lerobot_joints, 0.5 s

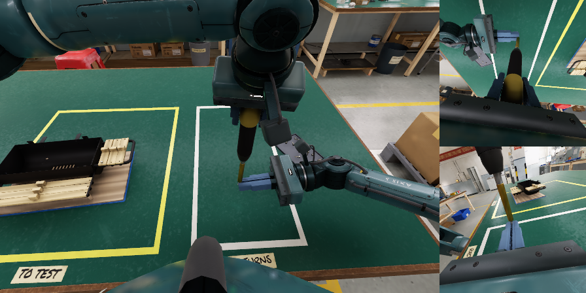R joints 42 56 -71 102 -27 44 -103, 395 -76 76, 0 99 -15, 100 0 0, 2. L joints 106 5 -83 103 82 -95 88, 402 -72 264, 42 -5 -91, 17 98 2, 35. Torso joints 321. Base. Camera 111 -5 491, 70 -4 -71, -6 -100 0
{"right_j1.pos": 41.6, "right_j2.pos": 55.5, "right_j3.pos": -70.6, "right_j4.pos": 101.6, "right_j5.pos": -27.0, "right_j6.pos": 43.6, "right_j7.pos": -103.4, "right_grip.pos": 2, "left_j1.pos": 106.1, "left_j2.pos": 5.0, "left_j3.pos": -83.1, "left_j4.pos": 103.3, "left_j5.pos": 82.3, "left_j6.pos": -95.1, "left_j7.pos": 87.7, "left_grip.pos": 32, "t1.pos": 321.3, "forward.pos": 0.0, "left.pos": 0.0, "turn_left.pos": 0.0}

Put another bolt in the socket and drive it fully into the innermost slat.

{"right_j1.pos": 51.0, "right_j2.pos": 58.4, "right_j3.pos": -77.7, "right_j4.pos": 106.8, "right_j5.pos": -37.6, "right_j6.pos": 38.8, "right_j7.pos": -89.7, "right_grip.pos": 0, "left_j1.pos": 106.0, "left_j2.pos": 5.1, "left_j3.pos": -83.1, "left_j4.pos": 103.4, "left_j5.pos": 82.2, "left_j6.pos": -94.8, "left_j7.pos": 87.8, "left_grip.pos": 0, "t1.pos": 321.4, "forward.pos": 0.0, "left.pos": 0.2, "turn_left.pos": 0.0}
